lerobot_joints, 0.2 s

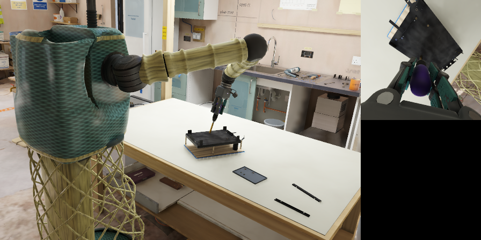R joints 111 45 51 99 118 65 -45, 730 -238 224, -17 17 -97, -98 7 18, 32. Torso joints 741. Base. Camera -808 -1197 800, 73 59 -34, 64 -77 4
{"j1.pos": 111.1, "j2.pos": 45.0, "j3.pos": 50.9, "j4.pos": 99.0, "j5.pos": 117.7, "j6.pos": 65.1, "j7.pos": -45.3, "grip.pos": 29, "t1.pos": 741.3, "forward.pos": 0.0, "left.pos": 0.0, "turn_left.pos": 0.0}

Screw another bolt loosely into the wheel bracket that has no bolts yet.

{"j1.pos": 109.6, "j2.pos": 44.8, "j3.pos": 51.4, "j4.pos": 95.5, "j5.pos": 122.2, "j6.pos": 67.0, "j7.pos": -43.9, "grip.pos": 0, "t1.pos": 741.1, "forward.pos": -0.1, "left.pos": 0.0, "turn_left.pos": 0.0}
